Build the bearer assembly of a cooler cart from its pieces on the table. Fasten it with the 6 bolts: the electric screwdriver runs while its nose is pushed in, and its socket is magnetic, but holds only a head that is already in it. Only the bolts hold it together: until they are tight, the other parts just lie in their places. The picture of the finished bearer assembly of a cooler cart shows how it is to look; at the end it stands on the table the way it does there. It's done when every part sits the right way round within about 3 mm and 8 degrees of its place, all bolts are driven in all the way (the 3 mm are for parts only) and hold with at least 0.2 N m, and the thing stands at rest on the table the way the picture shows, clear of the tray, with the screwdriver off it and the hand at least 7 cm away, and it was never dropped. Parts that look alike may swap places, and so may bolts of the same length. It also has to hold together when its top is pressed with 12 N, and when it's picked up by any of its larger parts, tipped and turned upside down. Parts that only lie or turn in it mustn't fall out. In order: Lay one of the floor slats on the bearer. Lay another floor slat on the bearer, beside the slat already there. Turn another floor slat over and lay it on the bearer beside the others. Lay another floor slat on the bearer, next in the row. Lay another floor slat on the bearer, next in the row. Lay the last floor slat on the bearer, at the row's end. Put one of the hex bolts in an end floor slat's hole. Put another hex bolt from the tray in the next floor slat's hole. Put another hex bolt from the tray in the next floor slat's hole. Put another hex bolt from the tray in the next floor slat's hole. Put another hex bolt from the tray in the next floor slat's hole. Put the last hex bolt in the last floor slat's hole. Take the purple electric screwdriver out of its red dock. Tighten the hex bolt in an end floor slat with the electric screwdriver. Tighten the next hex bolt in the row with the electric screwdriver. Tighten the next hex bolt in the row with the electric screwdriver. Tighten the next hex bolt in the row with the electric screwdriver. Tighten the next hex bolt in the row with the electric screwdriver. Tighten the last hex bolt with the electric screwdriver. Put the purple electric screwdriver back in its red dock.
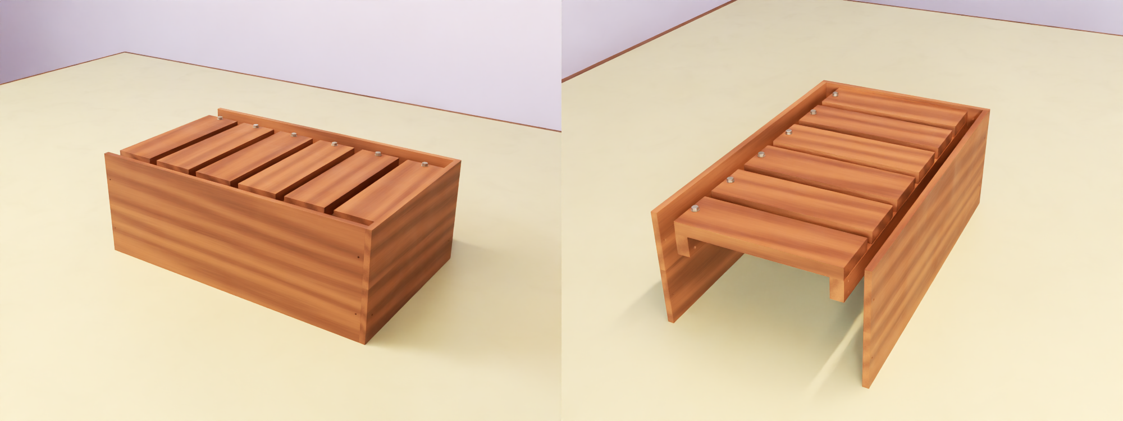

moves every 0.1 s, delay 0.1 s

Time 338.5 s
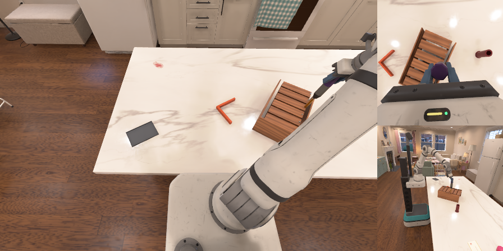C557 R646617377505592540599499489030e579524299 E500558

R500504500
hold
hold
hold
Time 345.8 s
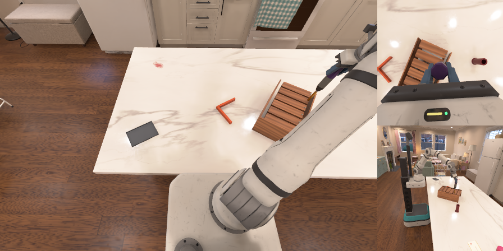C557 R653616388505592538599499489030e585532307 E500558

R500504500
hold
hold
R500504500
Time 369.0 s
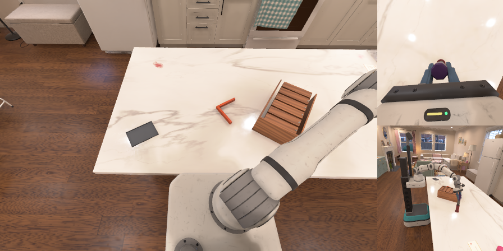C557 R711642380536592515541499409030e615573318 E500558

R500501500
hold
R500499499500500500500
hold
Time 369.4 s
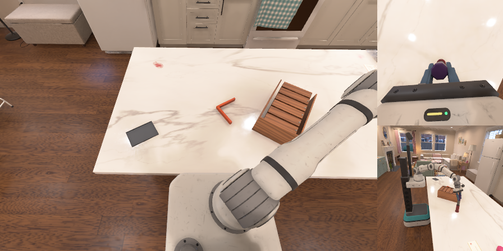C557 R711643380536592515541499409030e615573318 E500558

hold
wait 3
R500500500500500500522
hold
hold
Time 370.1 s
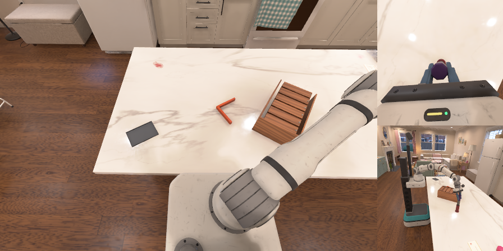C557 R711643380535592515541499409030e615573318 E500558

hold
hold
hold
R500499499
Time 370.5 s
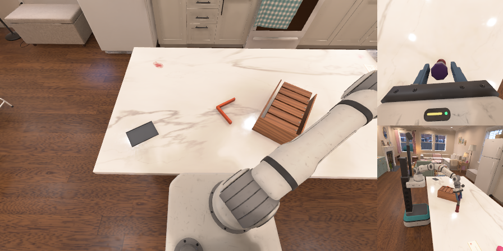C557 R711643380535592515541499409052e615573318 E500558

R499496499
R497492498
R495486498
R493480497500500500504
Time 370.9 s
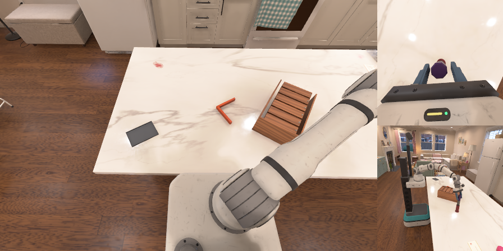C557 R710641379535592515541499409052e614572317 E500558

R491476496
R491472496500500500506
R491469496
R493467497
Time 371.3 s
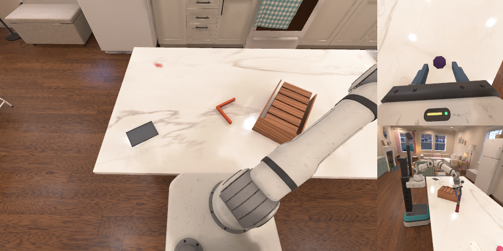C557 R707632378536592515541499409058e611563316 E500558

R495467498
R498470499
R499479499
R500486500
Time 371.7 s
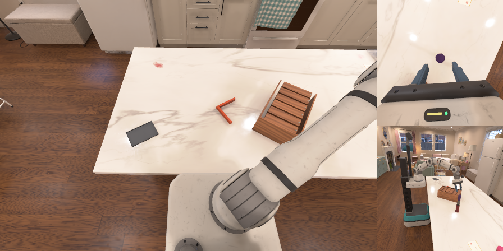C557 R705618377535592515541499409058e608558314 E500558

R500494500
hold
hold
hold
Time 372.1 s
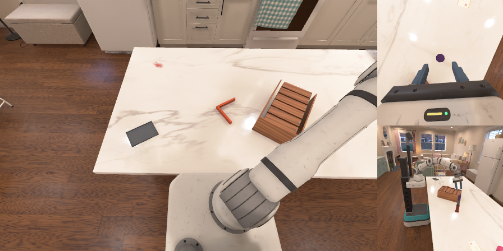C557 R705615377535592515541499409058e608557314 E500558

hold
hold
hold
hold
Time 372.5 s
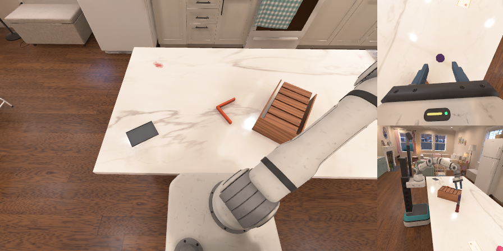C557 R705615377535592515541499409058e608557314 E500558

hold
hold
hold
hold
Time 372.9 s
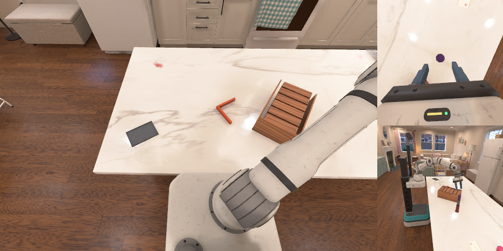C557 R705615377535592515541499409058e608557314 E500558

done
